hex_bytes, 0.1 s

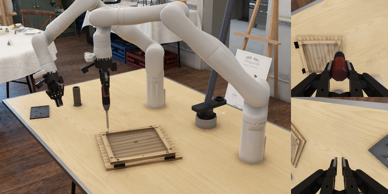R -440 727 1762, 28 89 -36, -73 44 52, 12. L -184 591 1560, 1 100 -1, -26 2 97, 32. Camera 821, -1 37 93, 100 2 0

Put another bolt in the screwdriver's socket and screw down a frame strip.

7F49167A174A7F190EDD6800800800800800800BD0
